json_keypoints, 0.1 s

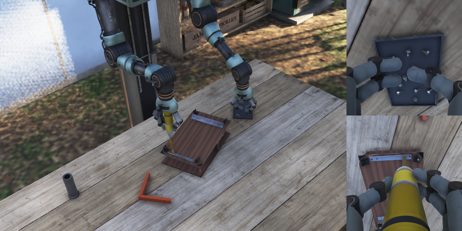R 496 -258 988, -1 1 -100, -93 -36 0, 24, tips 0 -22 145, 12 18 146, -12 19 146. L 463 213 788, 1 11 -99, -84 -53 -6, 6, tips 0 12 130, 12 -11 131, -12 -11 131. Base. Camera 1488 -938 2012, -63 45 -63, 63 77 -8
{"right": {"points": [496.6, -259.2, 1108.4, 516.0, -250.5, 988.3, 475.4, -266.1, 988.5], "thumb": [0.0, -21.7, 144.9], "index": [11.5, 18.5, 145.8], "middle": [-11.5, 19.3, 146.4]}, "left": {"points": [462.5, 199.6, 907.7, 452.3, 205.7, 787.6, 474.3, 219.6, 789.2], "thumb": [0.0, 12.2, 129.6], "index": [11.5, -11.2, 130.7], "middle": [-11.5, -10.6, 130.8]}, "base": [0.0, 0.0, 0.000]}

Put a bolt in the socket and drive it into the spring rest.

{"right": {"points": [496.8, -259.2, 1108.3, 509.4, -253.1, 988.3, 482.3, -263.5, 988.4], "thumb": [0.0, 4.3, 133.0], "index": [11.5, -0.9, 138.0], "middle": [-11.5, -1.8, 138.3]}, "left": {"points": [462.3, 199.8, 907.8, 452.2, 205.8, 787.7, 474.1, 219.7, 789.3], "thumb": [0.0, 11.5, 129.5], "index": [11.5, -10.5, 130.6], "middle": [-11.5, -10.4, 130.7]}}
